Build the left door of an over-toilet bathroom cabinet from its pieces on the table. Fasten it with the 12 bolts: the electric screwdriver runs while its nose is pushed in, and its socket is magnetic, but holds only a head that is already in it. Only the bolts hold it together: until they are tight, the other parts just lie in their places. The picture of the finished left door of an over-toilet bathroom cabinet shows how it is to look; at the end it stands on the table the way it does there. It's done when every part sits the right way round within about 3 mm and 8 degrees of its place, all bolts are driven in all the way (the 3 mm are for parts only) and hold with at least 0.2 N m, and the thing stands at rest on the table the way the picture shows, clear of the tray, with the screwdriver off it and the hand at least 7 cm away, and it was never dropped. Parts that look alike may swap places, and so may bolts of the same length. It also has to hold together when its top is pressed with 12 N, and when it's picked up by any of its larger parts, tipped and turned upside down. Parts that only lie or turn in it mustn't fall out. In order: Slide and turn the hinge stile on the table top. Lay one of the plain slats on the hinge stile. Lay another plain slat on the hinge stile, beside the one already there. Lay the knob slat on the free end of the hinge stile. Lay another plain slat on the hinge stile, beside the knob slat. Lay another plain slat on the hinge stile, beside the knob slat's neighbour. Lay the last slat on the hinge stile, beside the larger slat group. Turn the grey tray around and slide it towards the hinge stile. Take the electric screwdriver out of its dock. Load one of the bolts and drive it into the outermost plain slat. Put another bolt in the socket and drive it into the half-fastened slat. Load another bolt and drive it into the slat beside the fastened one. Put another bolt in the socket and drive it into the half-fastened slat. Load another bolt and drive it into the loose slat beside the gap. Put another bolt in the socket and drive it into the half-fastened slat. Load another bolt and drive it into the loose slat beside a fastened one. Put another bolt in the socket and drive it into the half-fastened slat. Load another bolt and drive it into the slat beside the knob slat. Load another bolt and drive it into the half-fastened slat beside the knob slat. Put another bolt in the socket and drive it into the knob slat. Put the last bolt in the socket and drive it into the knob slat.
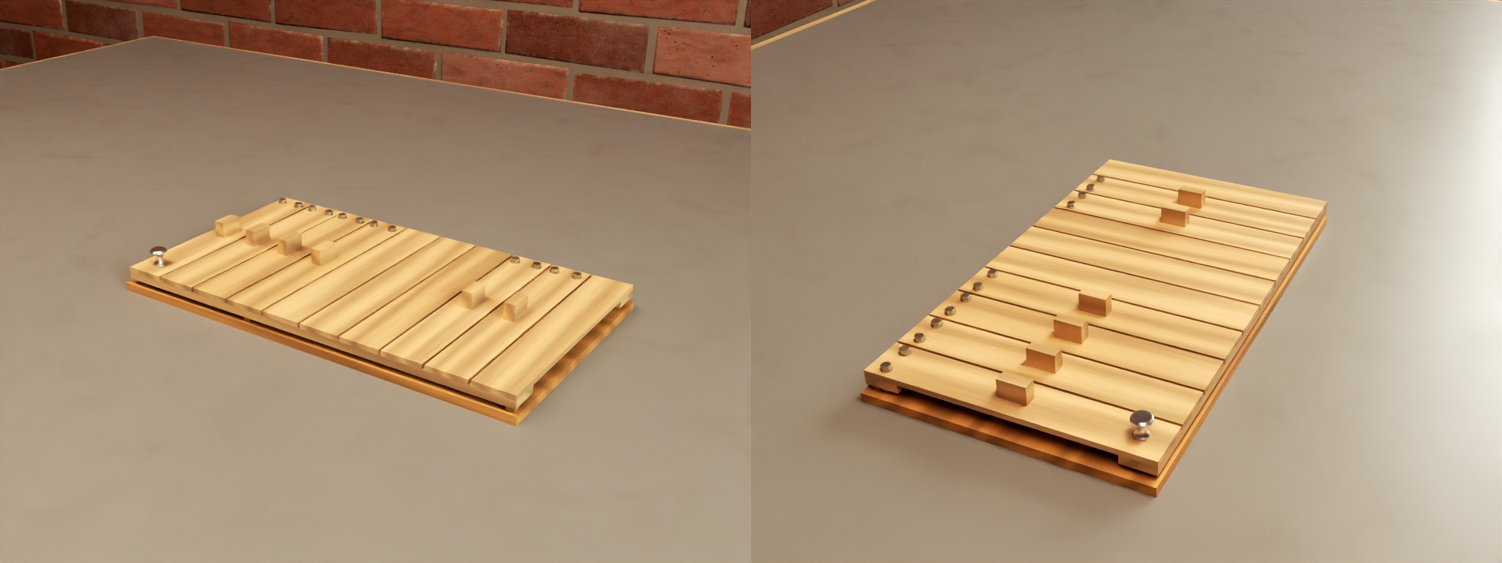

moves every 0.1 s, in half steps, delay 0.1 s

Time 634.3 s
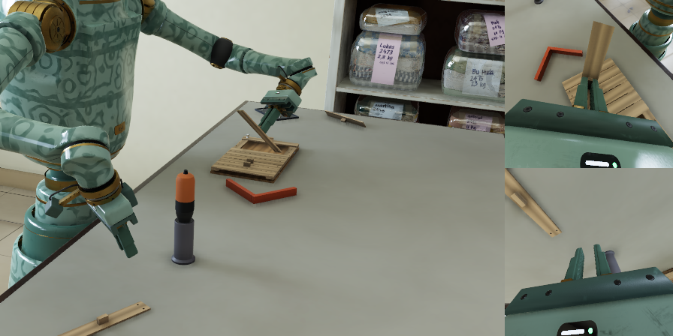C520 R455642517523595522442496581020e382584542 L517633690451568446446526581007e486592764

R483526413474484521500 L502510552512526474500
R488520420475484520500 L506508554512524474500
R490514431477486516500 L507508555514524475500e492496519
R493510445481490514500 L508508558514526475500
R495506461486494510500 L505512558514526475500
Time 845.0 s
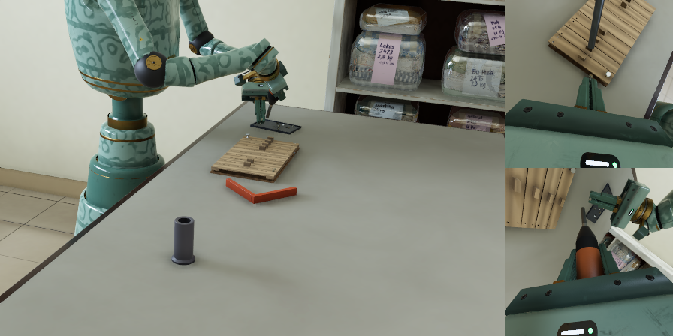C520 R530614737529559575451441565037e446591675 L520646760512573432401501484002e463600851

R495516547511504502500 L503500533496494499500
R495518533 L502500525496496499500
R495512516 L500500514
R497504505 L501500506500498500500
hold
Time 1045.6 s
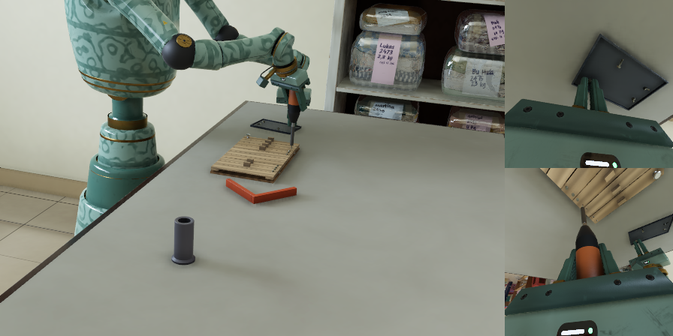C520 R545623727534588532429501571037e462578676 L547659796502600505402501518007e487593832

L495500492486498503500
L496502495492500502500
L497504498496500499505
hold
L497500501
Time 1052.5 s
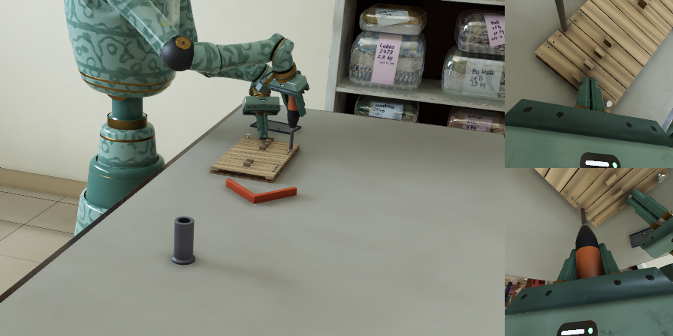C520 R544627727534588532429501571037e462579677 L522655741513580442402501478002e458606817

R500510500
R500512500
hold
L500506500
hold
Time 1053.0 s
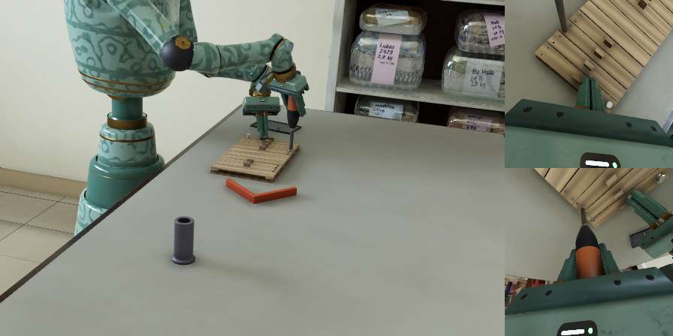C520 R544628727534588532429502571037e462579677 L522655741514580442402501478002e457606817

L498508499
hold
hold
hold
hold
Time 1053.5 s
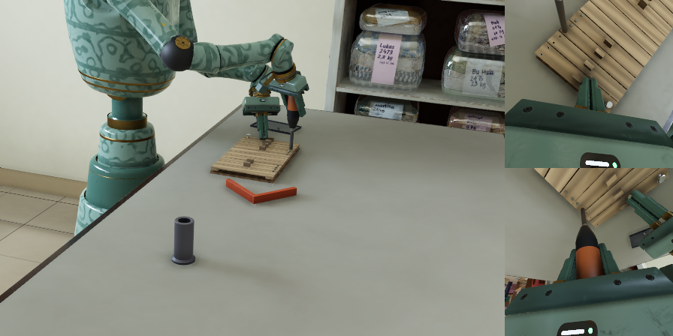C520 R544628727534588532429502571037e462579677 L522655741514580442402501478002e457607817

hold
R500512500
hold
hold
hold
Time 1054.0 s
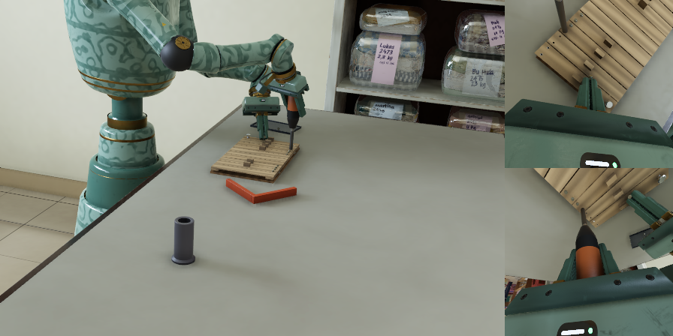C520 R544628727534588532429502571037e462579677 L522655741514580442402501478002e457607817

hold
hold
hold
hold
hold
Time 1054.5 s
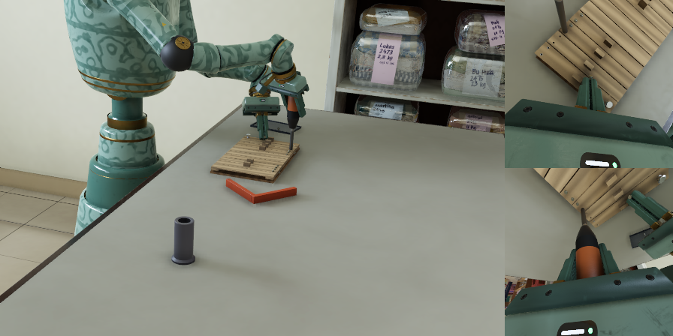C520 R544628727534588532429502571037e462579677 L522655741514580442402501478002e457607817

hold
hold
hold
hold
hold
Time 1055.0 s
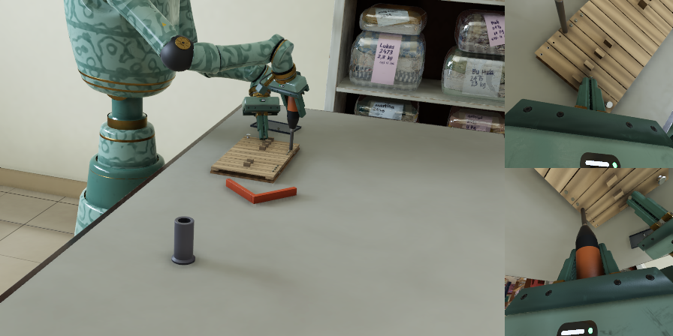C520 R544628727534588533429502570037e462579677 L522655741514580442402501478002e457607817

R500510500
hold
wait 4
R500504500
R498498499
R498494499
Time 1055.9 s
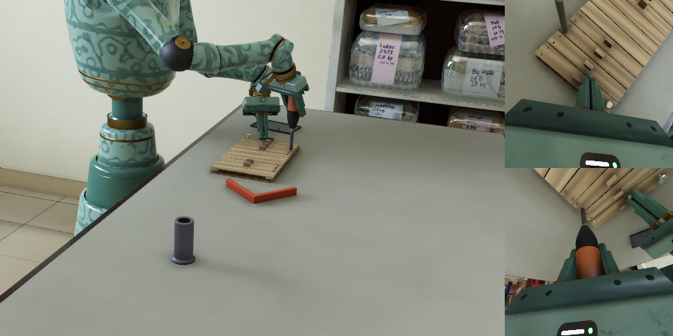C520 R544627727534588532429502571037e462579677 L522655741514580442402501478002e457607817

R500492500
R500488500
R500482500
R500482500
hold
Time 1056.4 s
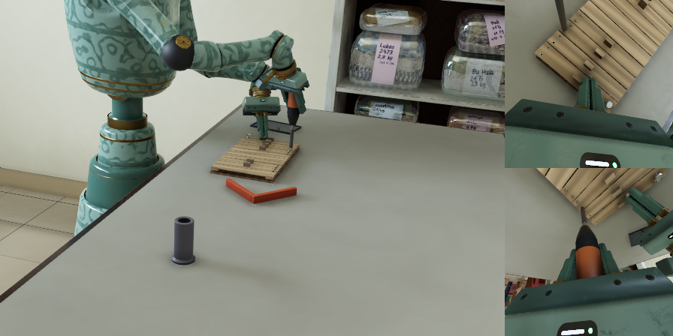C520 R544625727534588532429502571037e462578676 L522655741514580442402501478002e457607817

R501498498
hold
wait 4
R500492500 L498504499
R500480500 L498498499
R498472503506502502500 L498490499
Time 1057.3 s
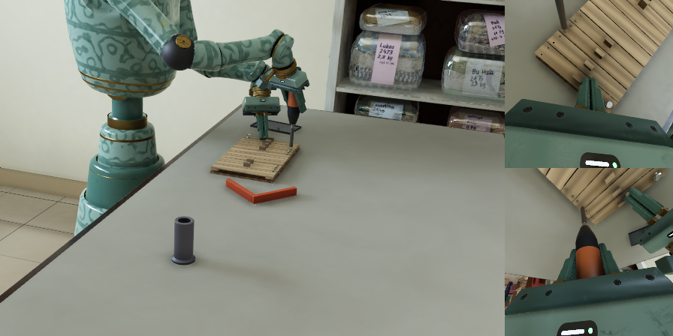C520 R545624727534588532430501571037e462578676 L522655741514580442402501478002e457607817

R489474510514504504500 L498478499
R483478515520506506500 L499472504
R479484517525508509500 L498470511
R477486521529510510500 L499474521498502499500e484504499
R474486521529510510500 L500480533494502498500e475506502
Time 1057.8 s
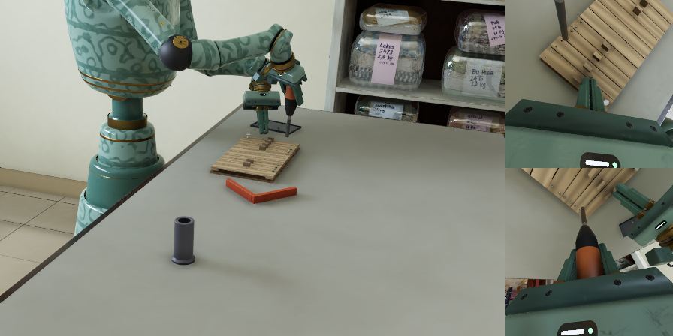C520 R542619729532585543433488573037e460578673 L522650742513581442402501478002e457607817

R474486521531510511500 L498488544492502497500
R476486522531510511500 L498494551492500497500
R477486524531510511500 L498500554491500499500
R477486524531508511500 L497500548491502499500
R476486522531508511500 L498498544491502499500
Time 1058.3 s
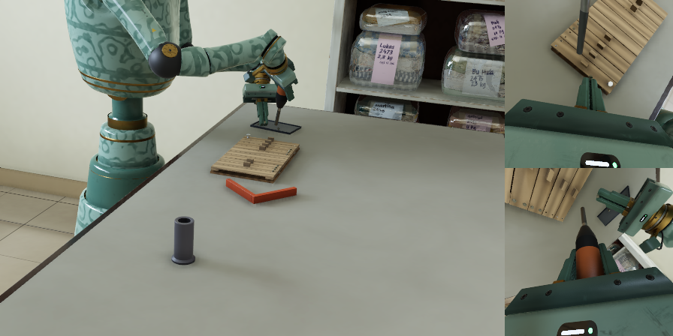C520 R536616735530572562443462572037e454583671 L522647754514576437402501479002e451608824

R477486521531510511500 L498498539494500498500
R480492520528510509500 L501498534494500498500
R481502521522506507500 L499500531
R485512523516504505500 L497500527496502499500
R491518525 L497498519
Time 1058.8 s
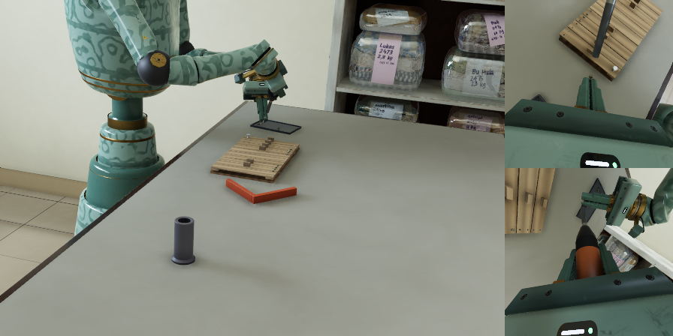C520 R530614742530556578453438563037e447590673 L522646765515572432402501480002e448608833

R494516520 L498500513
L498500506
R499500502
R500498500 L497500501498500499500
hold
